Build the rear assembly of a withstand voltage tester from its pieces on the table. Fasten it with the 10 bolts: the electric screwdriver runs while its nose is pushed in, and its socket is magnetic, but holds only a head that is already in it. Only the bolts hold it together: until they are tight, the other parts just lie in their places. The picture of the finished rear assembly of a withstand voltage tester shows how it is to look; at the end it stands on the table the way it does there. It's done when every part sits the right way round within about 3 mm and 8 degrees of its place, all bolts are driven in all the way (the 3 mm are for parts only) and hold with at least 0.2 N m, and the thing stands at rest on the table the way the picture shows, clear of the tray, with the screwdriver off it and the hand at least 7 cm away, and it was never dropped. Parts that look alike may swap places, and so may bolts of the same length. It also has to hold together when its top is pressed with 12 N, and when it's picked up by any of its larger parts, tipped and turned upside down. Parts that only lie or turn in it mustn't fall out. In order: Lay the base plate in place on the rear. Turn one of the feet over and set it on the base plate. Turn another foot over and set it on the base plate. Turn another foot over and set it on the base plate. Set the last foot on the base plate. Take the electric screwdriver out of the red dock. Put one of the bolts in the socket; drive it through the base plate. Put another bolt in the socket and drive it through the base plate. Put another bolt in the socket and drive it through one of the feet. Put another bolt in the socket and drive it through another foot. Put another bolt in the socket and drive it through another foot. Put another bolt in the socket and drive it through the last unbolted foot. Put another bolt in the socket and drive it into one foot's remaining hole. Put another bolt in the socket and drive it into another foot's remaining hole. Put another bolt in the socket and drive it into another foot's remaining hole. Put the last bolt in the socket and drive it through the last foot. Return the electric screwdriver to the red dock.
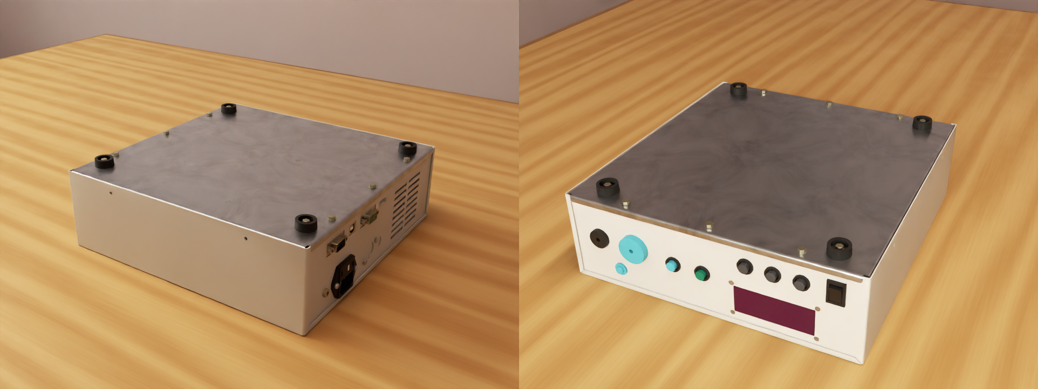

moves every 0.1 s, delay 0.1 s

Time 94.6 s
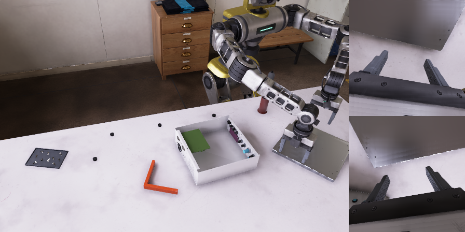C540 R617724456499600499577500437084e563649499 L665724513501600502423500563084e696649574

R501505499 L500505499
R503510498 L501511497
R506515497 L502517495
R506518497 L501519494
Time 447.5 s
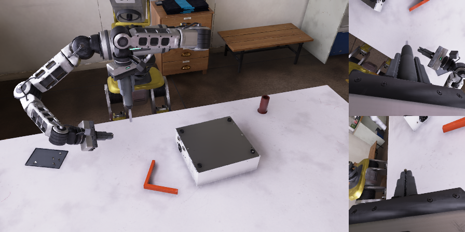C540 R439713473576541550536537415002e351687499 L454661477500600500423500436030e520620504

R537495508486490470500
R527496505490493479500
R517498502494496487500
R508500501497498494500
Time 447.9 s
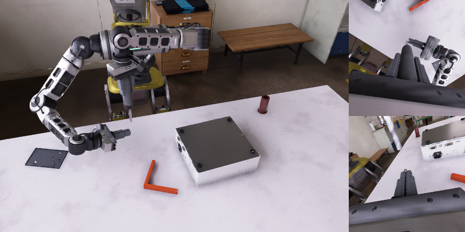C540 R453711476581518556556504417002e361696499 L454661477500600500423500436030e520620504

R502500501499499498500 L500499500
hold
hold
hold
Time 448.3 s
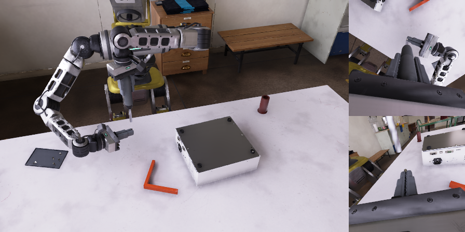C540 R454711476581516557557500418002e362697499 L454661477500600500423500436030e520620504

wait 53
R500498500e497497498
R501494500
R501489501
R501483501
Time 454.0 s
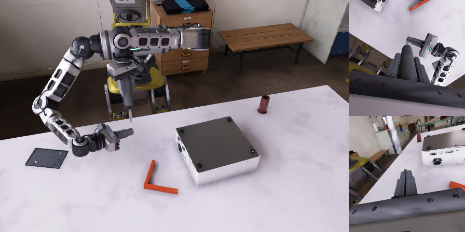C540 R455708477581516557557500418002e361696498 L454661477500600500423500436030e520620504

R500482501
R499486501
R500490501
R500493500
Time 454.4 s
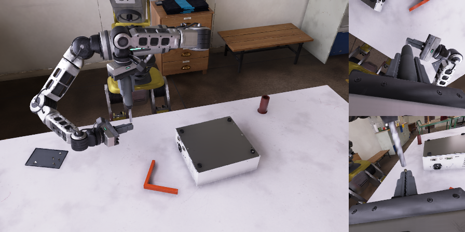C540 R455703477581517557557500418002e359694497 L454661477500600500423500436030e520620504

R500495500
R500497500
hold
hold
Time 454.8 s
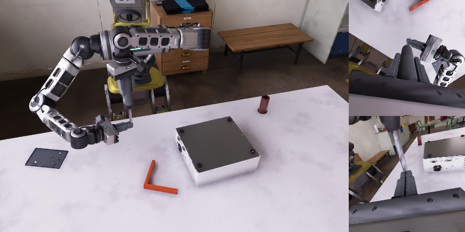C540 R455701477581517557557500418002e359693497 L454661477500600500423500436030e520620504

hold
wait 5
L500500500500505500500
L500500500500514500500
R500499500 L500500500500523500500
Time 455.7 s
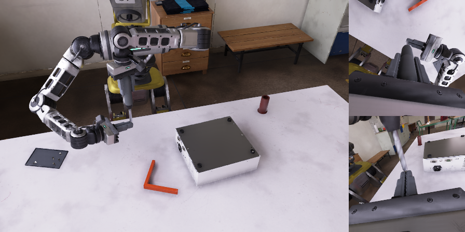C540 R455701477581517557557500418002e359693497 L454661477500600500415500448030e520620504

L500500500499530500500
R500499500 L500500501499533500500
L500500500500534500500
L500500500500534500500e500498501
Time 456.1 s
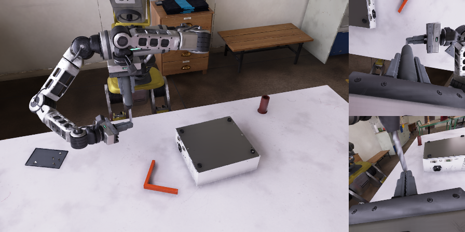C540 R455700477581516557557500418002e359693497 L454661477500600500401500489030e520623503

L500500500500534500500e501493503
L500499501500532500500
L500499500500529500500
L500500500500520500500
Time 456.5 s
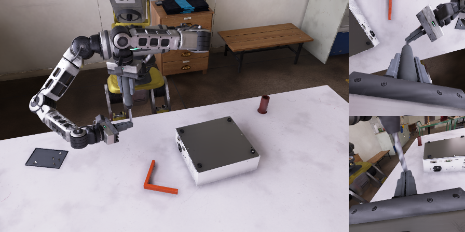C540 R455701477581516557557500418001e359693497 L454661477500600500407500537030e520622503

L500499500500509500500
hold
hold
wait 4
R500500500500500500514
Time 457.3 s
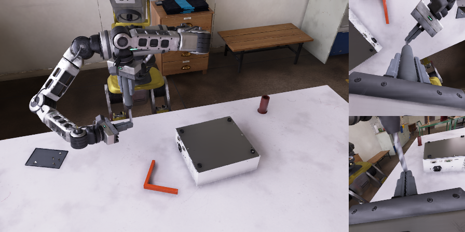C540 R455701477581516557557500418002e359693497 L454661477500600500410500544030e520622503

R500500500500500500508
hold
hold
hold
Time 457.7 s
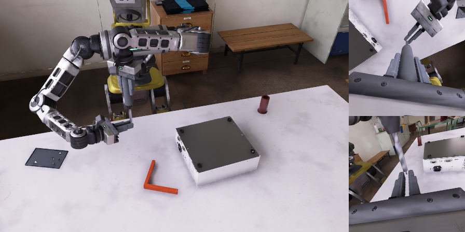C540 R455701477581516557557500418009e359693497 L454661477500600500410500544030e520622503

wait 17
R498501499
R494501497499500500500
R487502494496499501500 L501497500
R479503492492498502504 L505495501500501500500
R470504491486497503500 L515494501500504500500e514492506
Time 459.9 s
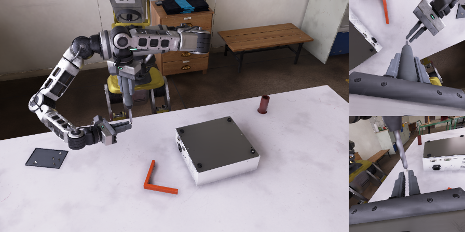C540 R450701475580520557558497419009e357691497 L455661477500600500410500544030e520622503

R463505491480495504500 L524496502500506500500e523490510
R456505492475492505500 L533498503500508500500
R452506492472490506500 L540499505500510500500
R451506491471489507500 L543498505500511500500e538503514
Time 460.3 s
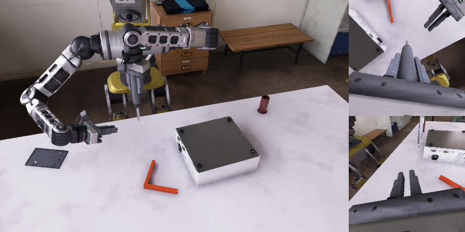C540 R430704470572546552568472432013e348682499 L469660478499600500416500555030e533621508

R451505490472487508500 L543498504500511500500e536496519
R449504489472485509500 L541500504500511500500
R449506489472483510500 L541503504500511500500
R451507489474481511500 L543509505501511499500
